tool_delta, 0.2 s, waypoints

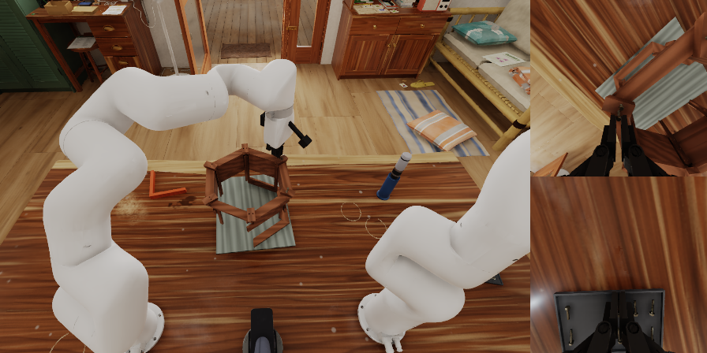R 647 773 341, -19 98 4, 21 0 98, 2. L 39 583 599, 0 100 0, -59 0 -81, 6. Camera 804, 0 77 64, 100 0 0

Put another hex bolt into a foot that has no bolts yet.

R503500483501500503498 L500500503500500500494
